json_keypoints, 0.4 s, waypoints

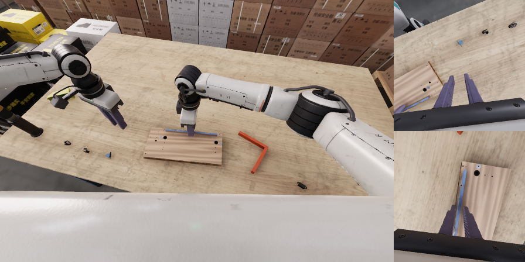R 472 28 49, 0 0 -100, -100 9 0, 22. L 461 300 109, 0 0 -100, 42 91 0, 29. Base. Camera 138 1 593, 52 1 -86, 1 -100 0
{"right": {"points": [471.6, 27.6, 169.2, 492.5, 26.2, 49.3, 450.9, 30.0, 49.2]}, "left": {"points": [461.7, 299.7, 228.9, 471.5, 322.0, 108.9, 450.9, 277.6, 108.9]}, "base": [0.0, 0.0, 0.000]}

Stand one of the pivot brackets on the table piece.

{"right": {"points": [471.9, 29.4, 178.8, 492.7, 27.3, 58.8, 451.1, 31.0, 58.8]}, "left": {"points": [461.5, 300.4, 228.8, 471.4, 322.1, 108.6, 450.9, 277.6, 108.9]}, "base": [-0.8, 0.0, 0.000]}
